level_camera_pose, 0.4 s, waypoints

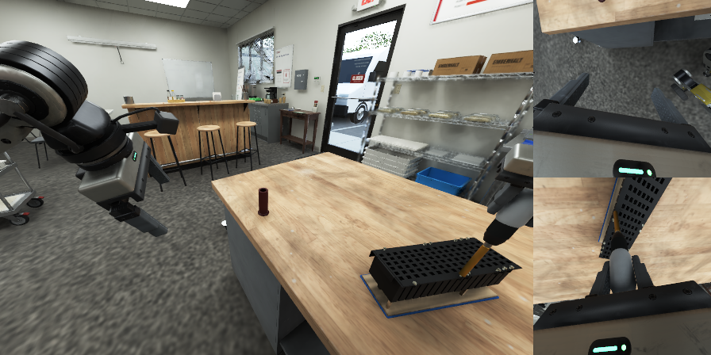R 452 205 262, 17 95 26, -71 -7 71, 35. L -197 188 274, 10 91 41, 31 36 -88, 108. Base. Camera 477, 0 45 89, 100 0 0
R613551315517595526429493571035 L451547319510591541531536412108 B500500500

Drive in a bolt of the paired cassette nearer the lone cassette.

R608552314528591529429499570025
